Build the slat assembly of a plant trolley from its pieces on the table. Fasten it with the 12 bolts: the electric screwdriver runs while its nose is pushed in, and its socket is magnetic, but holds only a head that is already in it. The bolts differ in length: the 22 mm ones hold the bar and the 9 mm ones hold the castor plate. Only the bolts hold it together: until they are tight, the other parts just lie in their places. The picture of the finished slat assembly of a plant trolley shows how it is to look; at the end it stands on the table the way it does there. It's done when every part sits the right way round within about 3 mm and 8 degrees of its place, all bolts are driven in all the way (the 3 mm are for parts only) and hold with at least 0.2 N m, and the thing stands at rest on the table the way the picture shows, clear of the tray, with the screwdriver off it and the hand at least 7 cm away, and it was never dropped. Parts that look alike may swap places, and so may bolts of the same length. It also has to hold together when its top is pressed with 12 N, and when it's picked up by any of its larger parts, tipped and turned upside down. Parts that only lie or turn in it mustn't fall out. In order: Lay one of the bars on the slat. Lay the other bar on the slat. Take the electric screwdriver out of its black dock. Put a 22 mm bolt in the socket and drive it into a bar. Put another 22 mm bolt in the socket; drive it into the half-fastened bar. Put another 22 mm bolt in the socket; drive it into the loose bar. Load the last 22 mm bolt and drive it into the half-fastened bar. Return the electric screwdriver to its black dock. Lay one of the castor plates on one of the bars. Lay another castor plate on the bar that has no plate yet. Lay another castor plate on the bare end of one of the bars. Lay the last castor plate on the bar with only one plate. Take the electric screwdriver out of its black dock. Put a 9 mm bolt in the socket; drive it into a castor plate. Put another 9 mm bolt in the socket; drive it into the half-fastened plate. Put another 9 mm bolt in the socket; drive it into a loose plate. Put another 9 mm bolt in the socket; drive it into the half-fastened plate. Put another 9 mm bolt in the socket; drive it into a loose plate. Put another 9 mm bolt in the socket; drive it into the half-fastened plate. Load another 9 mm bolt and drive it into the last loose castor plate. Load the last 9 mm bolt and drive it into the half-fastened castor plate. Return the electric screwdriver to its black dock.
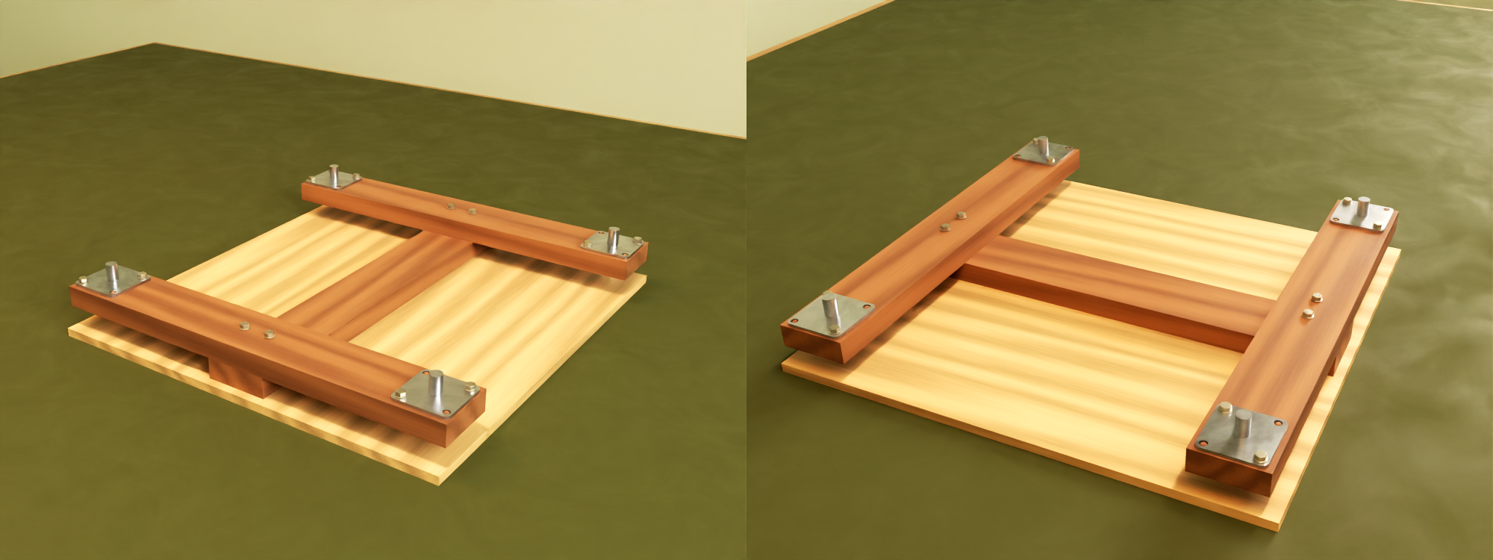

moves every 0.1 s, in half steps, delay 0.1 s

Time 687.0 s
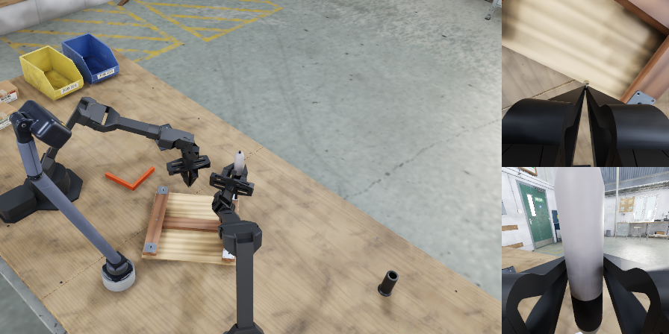C543 R519788554529500596596505471032 L474821552502600498411501455002

L503550492
L504542496500496497500
L501530496
R497516500 L500522494
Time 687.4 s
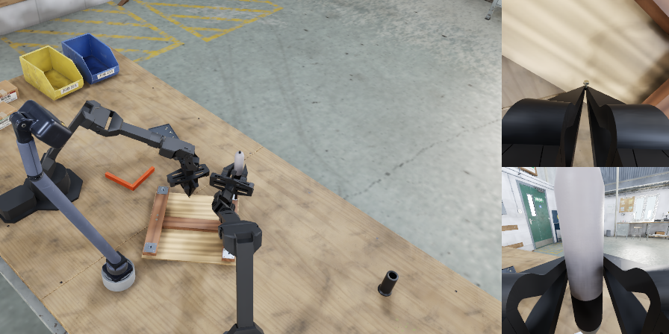C543 R519788554529500596596505471032 L474831551501600498415500447002

L499514496500500500500
L499508496
R496516499 L497508494500500503500
L496508496
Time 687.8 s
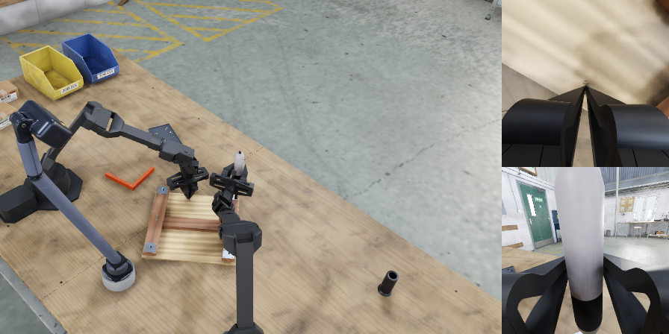C543 R519788554529500596596505471032 L473834551501600498416500446002

R496518499
hold
L496510496
R496518499
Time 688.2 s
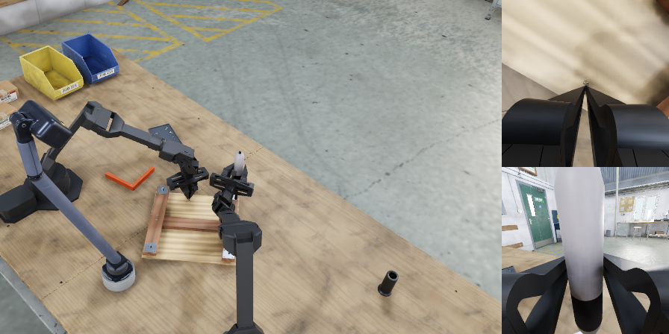C543 R519788554529500596595505471032 L473834551501600498416500446002

R494520497
R496520496
hold
hold
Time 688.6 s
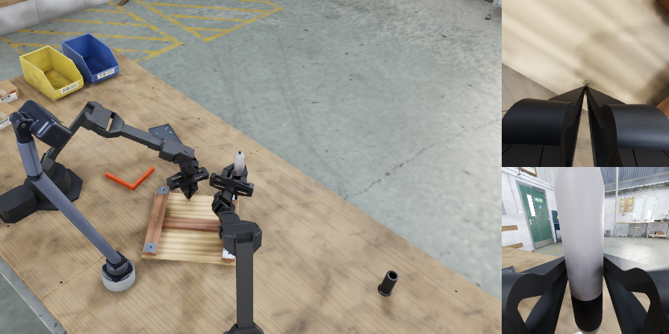C543 R519788554529499596595505471032 L473834551501600498416500446002

R496520499
hold
R497520500
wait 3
R499508501
R500482500501500501500
R500462500506500503500
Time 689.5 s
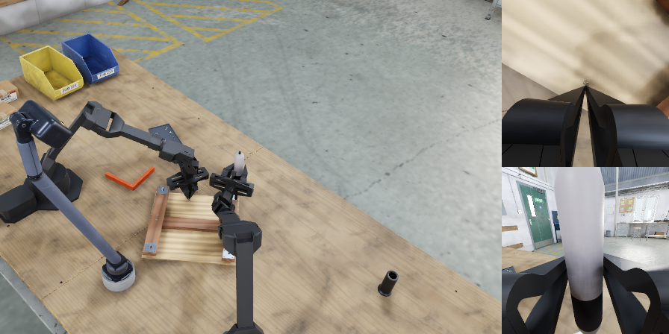C543 R519788554529499596596505471032 L473834551501600498416500446002

R499448501508500503500
R497452506
R496466507507500502500
R496484507504500501500
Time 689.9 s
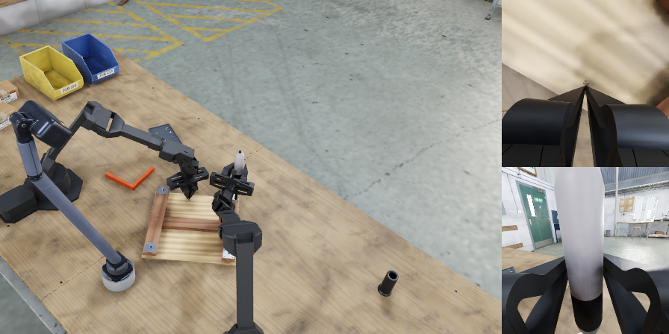C543 R519787554530500596595506471032 L473834551501600498416500446002

R494506503500498500500
R493522501497498500500
R494528500496498501500
R494528497
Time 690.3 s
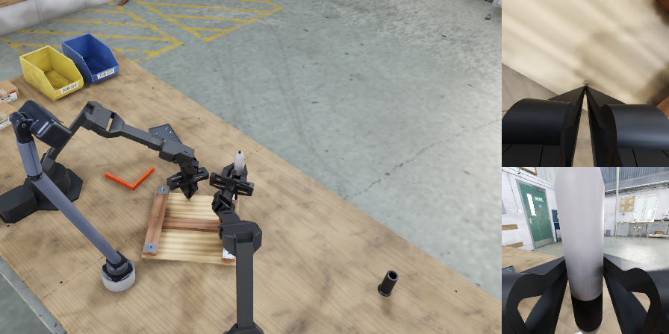C543 R519788554529500596596505471032 L473834551501600498416500446002

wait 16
R496524499
R494518500
R494500500499500501500
R493470498506500503500
R494444497511500503500
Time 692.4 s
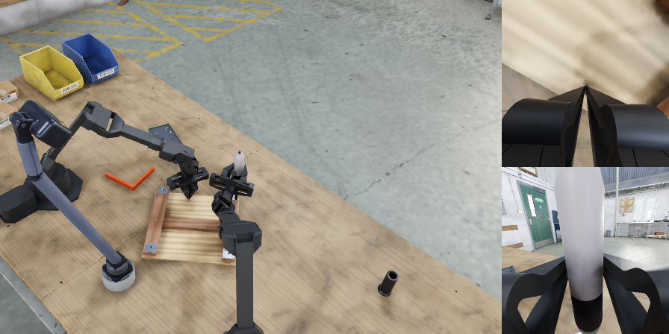C543 R519788554529499596595505471032 L473834551501600498416500446002

R496430496514498503500
R496420496516498502500
R497408497518498502500
R497396497521500502500
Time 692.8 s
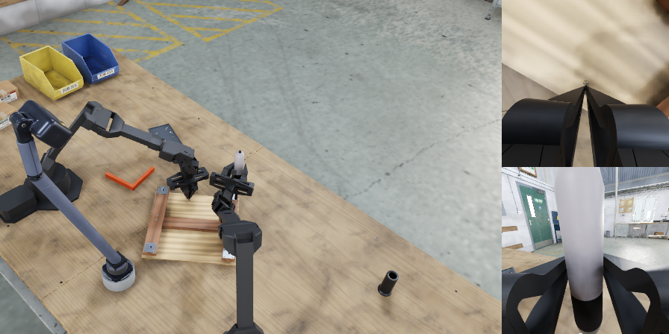C543 R519787554530499596595505471032 L473834551501600498416500446002

R496382496
R494366497
R494356500
R489354500 L496508496
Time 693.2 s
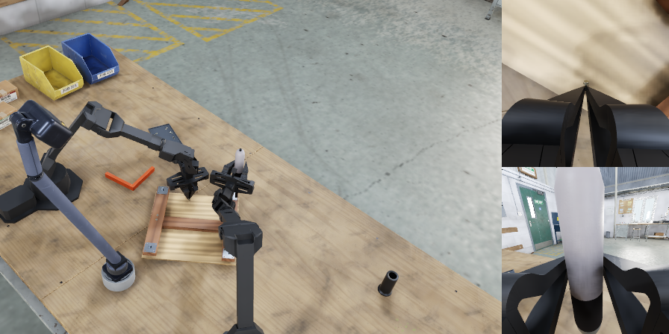C543 R520783554530498595595506470032 L473834551501600498416500446002

R483346497517500500500 L496506496
R472330494521500499500 L500492494499500499500
R459316489526502498500 L507470496500500494500
R444316485528506498500 L511446495499500490500
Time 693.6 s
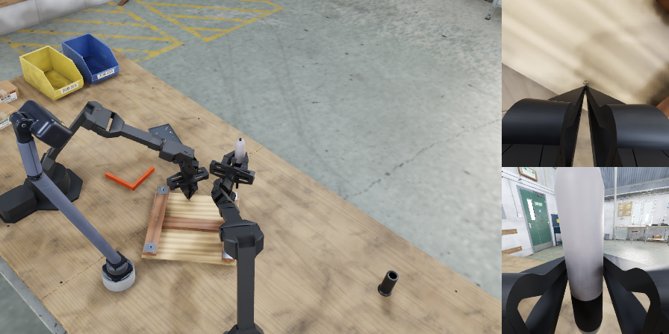C543 R518772555530496595595504470032 L473834551501600498416500446002

R427330482530510496500 L513424496
R416338476528512498500 L509406492495502489500
R409338469528514501500 L502398482489504488500
R409344460524514505500 L489402463478510491500
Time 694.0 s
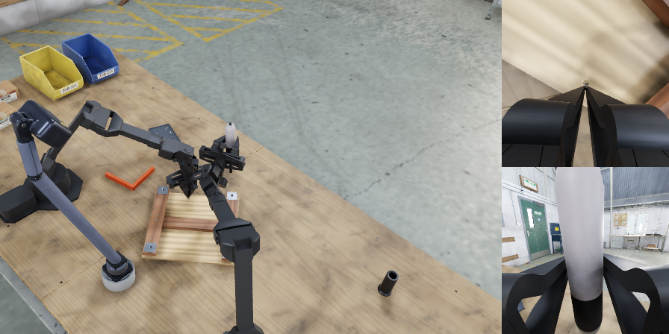C543 R507752554535486593594503465032 L472829550500600497415499447002

R413356447518516507500 L476408440462514492500
R416366436513516510500 L462410417446518491500
R418376423507514513500 L451408397432520487500
R414386416500512514500 L448398383423520483500
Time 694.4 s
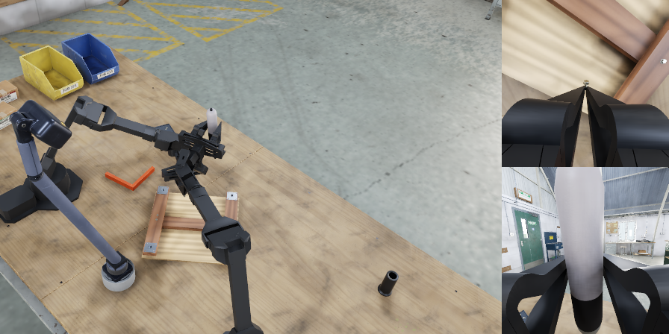C543 R494737548542482589591505458032 L469820542500598480412491454002

R411396411493508515500 L451388377417516477500
R414410411488504517500 L456376382414512472500
R427430418488500517500 L461366393413506464500
R448440428490498515500 L468358409412498457500
